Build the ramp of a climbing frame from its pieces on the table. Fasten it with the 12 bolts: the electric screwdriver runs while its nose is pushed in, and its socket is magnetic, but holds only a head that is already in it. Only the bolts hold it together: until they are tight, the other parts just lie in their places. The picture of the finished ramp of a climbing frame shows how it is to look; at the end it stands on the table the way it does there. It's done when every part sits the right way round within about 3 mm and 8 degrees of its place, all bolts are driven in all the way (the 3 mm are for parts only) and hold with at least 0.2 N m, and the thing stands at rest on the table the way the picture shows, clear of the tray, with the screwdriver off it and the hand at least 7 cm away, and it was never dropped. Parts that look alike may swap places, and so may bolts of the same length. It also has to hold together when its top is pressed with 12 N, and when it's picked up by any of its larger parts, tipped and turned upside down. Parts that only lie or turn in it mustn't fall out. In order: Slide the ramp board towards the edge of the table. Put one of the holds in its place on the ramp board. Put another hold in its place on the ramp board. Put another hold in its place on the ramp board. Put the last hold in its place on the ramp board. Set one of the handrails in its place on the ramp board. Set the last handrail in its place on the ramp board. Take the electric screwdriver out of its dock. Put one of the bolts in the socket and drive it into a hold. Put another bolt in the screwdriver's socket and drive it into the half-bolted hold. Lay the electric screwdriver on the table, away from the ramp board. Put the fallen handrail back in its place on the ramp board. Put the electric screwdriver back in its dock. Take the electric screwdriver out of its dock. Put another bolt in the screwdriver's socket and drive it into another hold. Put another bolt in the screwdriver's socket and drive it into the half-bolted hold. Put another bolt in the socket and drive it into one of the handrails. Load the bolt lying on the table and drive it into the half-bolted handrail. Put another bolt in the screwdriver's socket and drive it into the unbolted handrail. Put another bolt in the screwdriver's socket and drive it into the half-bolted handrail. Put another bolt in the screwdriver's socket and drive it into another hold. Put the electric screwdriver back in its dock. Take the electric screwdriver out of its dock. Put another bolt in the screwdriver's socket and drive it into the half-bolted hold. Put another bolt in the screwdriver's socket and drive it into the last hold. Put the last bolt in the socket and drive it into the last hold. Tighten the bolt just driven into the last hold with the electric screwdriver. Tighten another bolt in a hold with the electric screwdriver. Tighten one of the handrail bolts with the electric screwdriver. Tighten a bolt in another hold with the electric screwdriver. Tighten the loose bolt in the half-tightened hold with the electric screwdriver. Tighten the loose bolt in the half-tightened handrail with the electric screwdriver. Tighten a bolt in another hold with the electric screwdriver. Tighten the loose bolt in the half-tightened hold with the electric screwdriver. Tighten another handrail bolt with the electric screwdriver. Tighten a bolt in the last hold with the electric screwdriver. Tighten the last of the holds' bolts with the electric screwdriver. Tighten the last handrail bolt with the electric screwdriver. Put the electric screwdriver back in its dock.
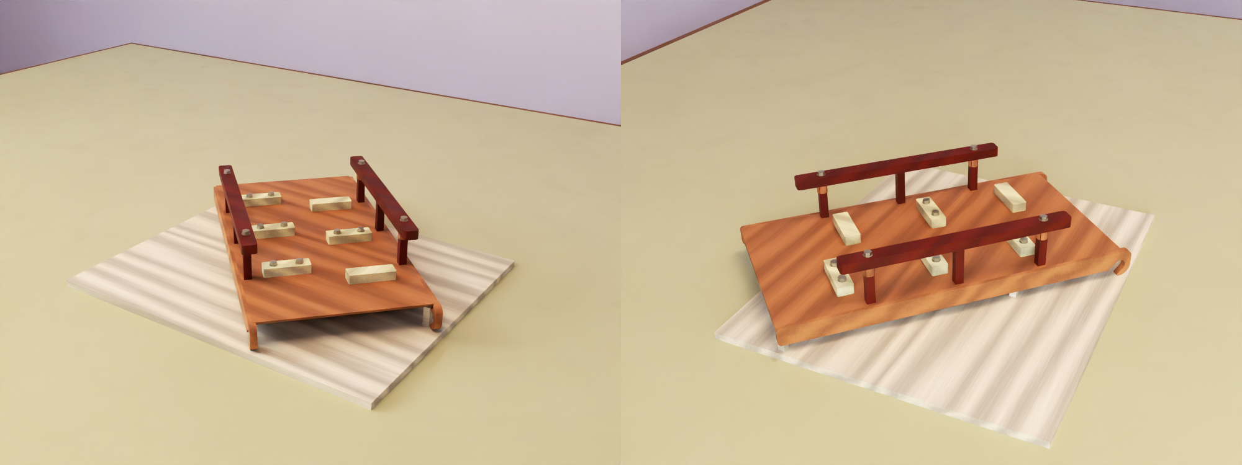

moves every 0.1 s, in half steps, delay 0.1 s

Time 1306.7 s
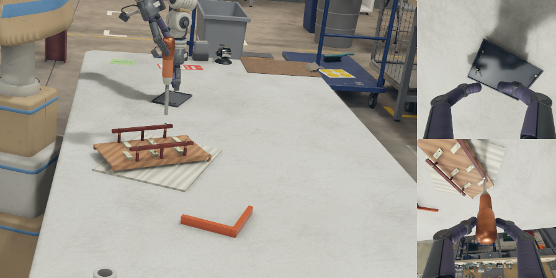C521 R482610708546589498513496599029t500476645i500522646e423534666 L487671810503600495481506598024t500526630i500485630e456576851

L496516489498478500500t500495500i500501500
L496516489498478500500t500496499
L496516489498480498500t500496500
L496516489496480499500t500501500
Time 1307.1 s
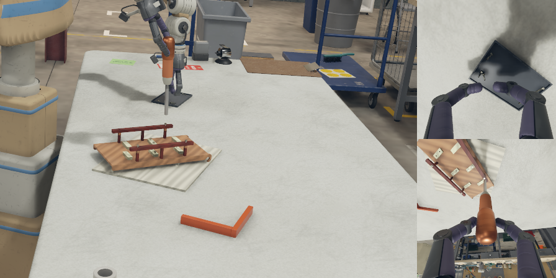C521 R482610708546589498513496599029t500476645i500522646e423534666 L487675808503600493468508595016t500519630i500486630e456579849

L496520491496484501500t500499499i500505498
L499522494498492500500t500496497i500509496
L497522496500496500500t500493497i500510495
L498514498t500500501i500498502
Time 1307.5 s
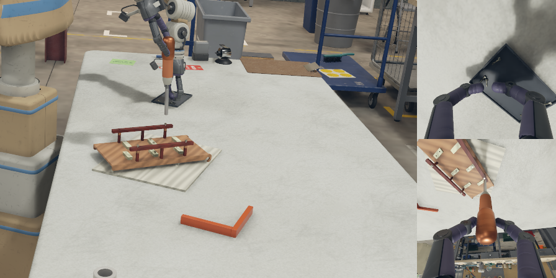C521 R482610708546589498513496599029t500476645i500522646e423534666 L487679806504600491457510590012t500517629i500488629e456582848

L496508499t500501502i500496503
L498502500i500496504
L496504501t500500501i500500502
Lt500496499i500506498
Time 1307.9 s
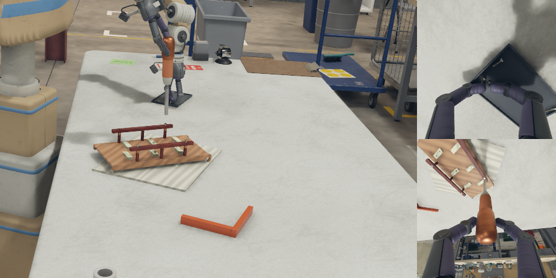C521 R482610708546589498513496599029t500476645i500522646e423534666 L487682805504600491456510589005t500513628i500492628e455583847

L498506500t500494498i500508497
L498506498t500493497i500510496
Lt500495499i500510495
Lt500495499
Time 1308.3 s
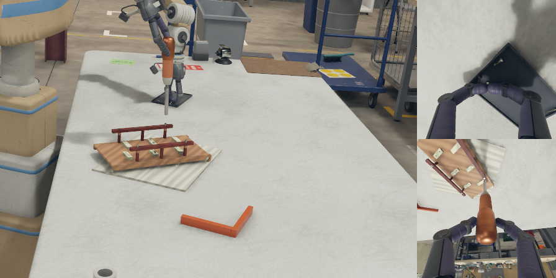C521 R482610708546589498513496599029t500476645i500522646e423534667 L487683806504600492456509589000t500510626i500495628e455584847

L498500498
L496496499
L496494501
L497492505
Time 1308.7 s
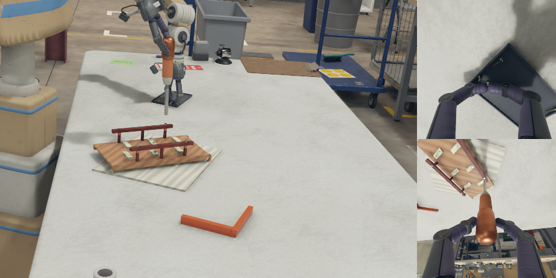C521 R482610708546589498513496599029t500476645i500522646e423534667 L487682806504600492456510589000t500510627i500495628e455584847

L496494513t500495498
L495494519i500510493
L494496522
L492496524
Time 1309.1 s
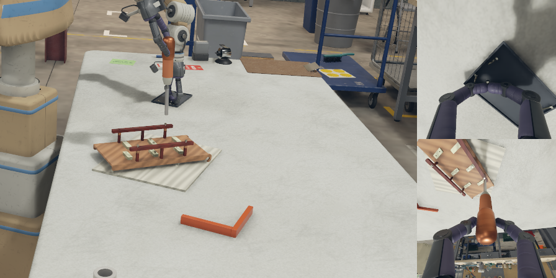C521 R482610708546589498513496599029t500476645i500522646e423534666 L487682808504600492456510589000t500509628i500496629e455583849

L494496520e498492511
L495496515
L496496509t500498499i500505497
Lt500501500i500499500
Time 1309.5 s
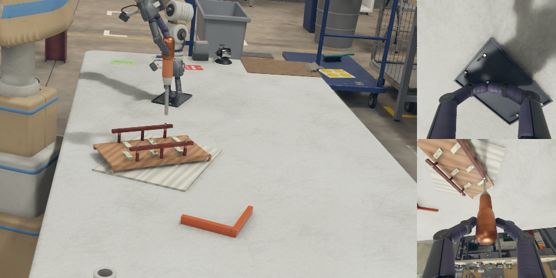C521 R482610708546589498513496599029t500476645i500522646e422534666 L486682812504600491456510589000t500509628i500496629e454582852

Lt500503500i500497500
Lt500504500i500496500
Lt500502501i500494501
Li500495501
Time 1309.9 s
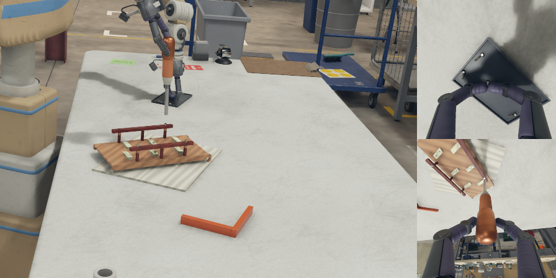C521 R482610708546589498513496599029t500476645i500522646e422534666 L486682813504600491456510589001t500512628i500494629e453582853

Lt500500501i500496501
Lt500500501i500497501
L498494498
L498492498
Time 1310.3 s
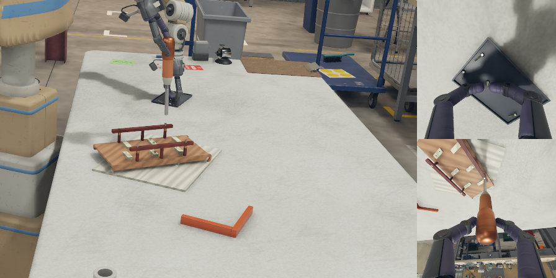C521 R482610708546589498513496599029t500476645i500522646e422534666 L486682813504600491456510589008t500512629i500488630e453582853

L498482498
L498468500
L498456500
L496452501
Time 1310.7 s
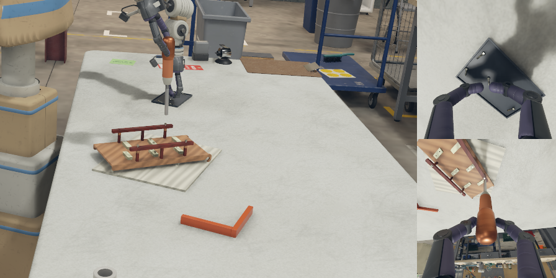C521 R482610708546589498513496599029t500476645i500522646e422534666 L486679813505600491456510589008t500513629i500488630e453580854

L498456500
L498466500
L498480498
hold
